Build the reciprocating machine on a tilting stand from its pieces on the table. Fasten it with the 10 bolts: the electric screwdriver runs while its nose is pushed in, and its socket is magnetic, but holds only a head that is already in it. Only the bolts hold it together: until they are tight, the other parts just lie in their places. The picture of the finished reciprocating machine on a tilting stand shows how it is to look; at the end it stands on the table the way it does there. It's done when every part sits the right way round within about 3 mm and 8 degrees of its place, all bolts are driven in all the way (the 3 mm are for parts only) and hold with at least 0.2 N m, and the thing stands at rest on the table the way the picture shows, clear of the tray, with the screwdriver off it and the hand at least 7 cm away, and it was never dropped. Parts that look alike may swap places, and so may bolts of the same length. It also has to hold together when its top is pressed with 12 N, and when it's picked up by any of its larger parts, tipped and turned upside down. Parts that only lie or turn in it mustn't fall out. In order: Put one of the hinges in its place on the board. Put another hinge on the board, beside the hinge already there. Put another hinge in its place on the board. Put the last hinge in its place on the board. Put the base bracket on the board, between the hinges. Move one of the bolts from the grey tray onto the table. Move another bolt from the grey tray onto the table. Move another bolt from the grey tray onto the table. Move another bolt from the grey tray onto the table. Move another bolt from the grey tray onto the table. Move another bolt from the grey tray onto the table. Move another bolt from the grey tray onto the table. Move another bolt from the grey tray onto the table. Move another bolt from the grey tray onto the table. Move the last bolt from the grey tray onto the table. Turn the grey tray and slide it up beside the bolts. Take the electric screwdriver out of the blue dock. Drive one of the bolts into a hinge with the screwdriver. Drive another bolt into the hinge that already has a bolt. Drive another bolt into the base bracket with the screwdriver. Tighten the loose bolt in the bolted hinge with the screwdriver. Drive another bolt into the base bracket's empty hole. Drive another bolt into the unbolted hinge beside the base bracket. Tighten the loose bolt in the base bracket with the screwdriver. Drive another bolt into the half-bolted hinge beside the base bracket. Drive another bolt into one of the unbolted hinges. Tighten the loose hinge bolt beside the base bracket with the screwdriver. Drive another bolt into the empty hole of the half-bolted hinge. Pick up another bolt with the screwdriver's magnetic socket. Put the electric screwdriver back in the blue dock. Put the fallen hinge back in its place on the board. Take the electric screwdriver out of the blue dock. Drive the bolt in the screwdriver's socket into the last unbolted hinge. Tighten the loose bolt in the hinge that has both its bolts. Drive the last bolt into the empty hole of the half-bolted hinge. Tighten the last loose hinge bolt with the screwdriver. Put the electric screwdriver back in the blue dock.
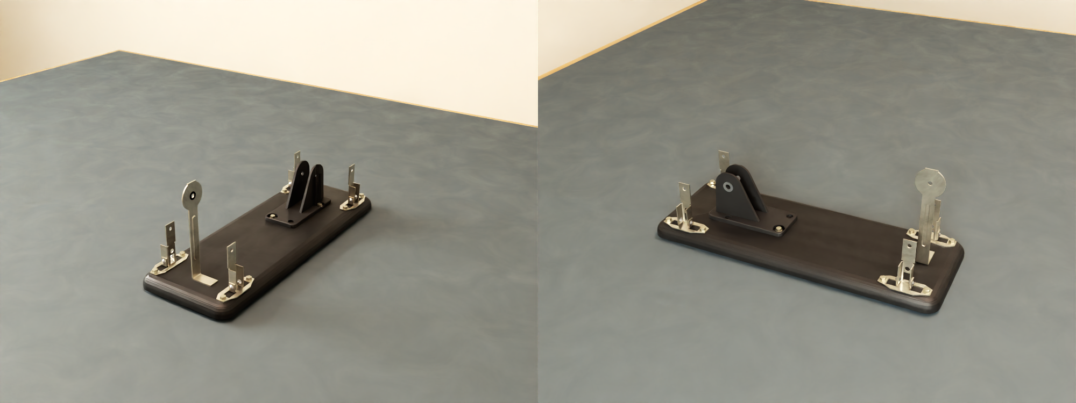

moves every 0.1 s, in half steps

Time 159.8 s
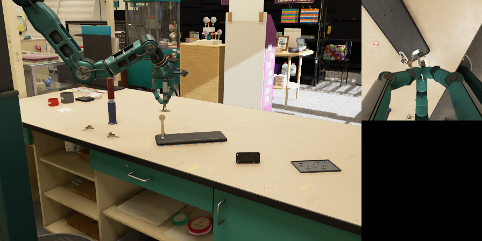C517 R483590616500600501422500437002t500491652i507504653m491505652e407554601

R498610499
R498602499
R497588501
R499566502
R500542500
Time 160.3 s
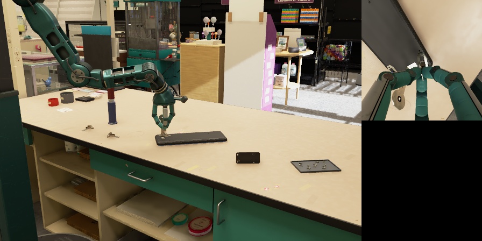C517 R483615616500600501422500437002t500491652i507504653m491505652e403556601

R500518500
Rm502500500
Rm502500500
R500500500
Ri496499498m502500499
